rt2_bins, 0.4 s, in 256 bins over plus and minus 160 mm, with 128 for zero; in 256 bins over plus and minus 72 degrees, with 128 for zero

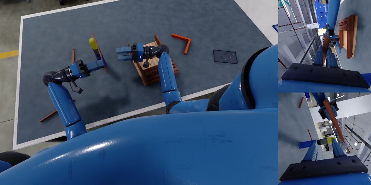R 527 -39 160, 21 98 0, 0 0 100, 46. L 463 55 202, 8 -100 2, 34 1 -94, 15. Base. Camera 84 -16 705, 35 -10 -93, -28 -96 0

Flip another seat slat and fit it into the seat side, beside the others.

0 128 128 128 128 128 128 129 146 98 107 127 158 121 233 128 128 128
